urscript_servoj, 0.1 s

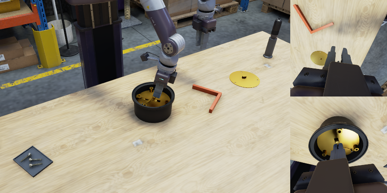R joints -20 82 12 49 -6 48 -18, 500 -47 852, -16 -15 -98, 68 -73 0, 2. L joints 7 43 26 101 0 10 -100, 414 234 951, 1 0 -100, -100 5 -1, 20. Torso joints 870. Base. Camera 1209 -545 1517, -67 42 -62, 53 85 0
servoj([-0.3506, 1.4317, 0.2163, 0.8546, -0.1069, 0.8319, -0.3167]) # right
rq_move(249) # right
servoj([0.1250, 0.7506, 0.4465, 1.7573, 0.0083, 0.1831, -1.7488]) # left
rq_move(200) # left
set_torso([0.870])
set_base([0.000, 0.000, 0.0000])

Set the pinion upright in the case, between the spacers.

servoj([-0.3511, 1.4414, 0.2144, 0.8478, -0.1062, 0.8297, -0.3170]) # right
rq_move(255) # right
servoj([0.1250, 0.7505, 0.4466, 1.7574, 0.0072, 0.1831, -1.7477]) # left
